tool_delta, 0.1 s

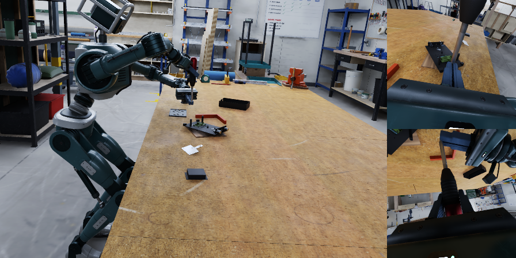R 20 258 1753, 68 60 43, -54 0 84, 34. L 12 406 1761, 27 25 -93, -96 0 -28, 2. Base. Camera 511, 2 30 95, 100 -6 0

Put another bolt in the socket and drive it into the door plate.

R501499501515500511466 L501500500500501500498
